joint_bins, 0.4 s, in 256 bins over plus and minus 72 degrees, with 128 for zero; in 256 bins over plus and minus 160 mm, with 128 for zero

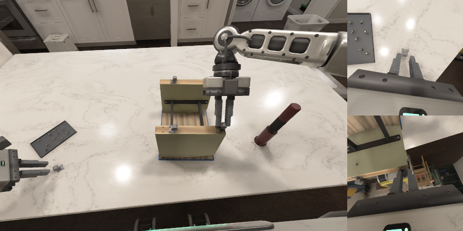R joints 84 38 -96 92 -59 104 60, 338 -159 970, -67 4 -74, -6 -100 0, 14. L joints -56 73 24 101 106 -46 106, 299 420 808, 27 -43 -86, -85 -53 0, 23. Torso joints 443. Base. Head -4 53. Camera 114 -5 1307, 60 -4 -80, -7 -100 0

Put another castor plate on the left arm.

126 128 128 126 129 127 127 1 128 128 128 128 128 128 128 52 128 128 128 128 128 128
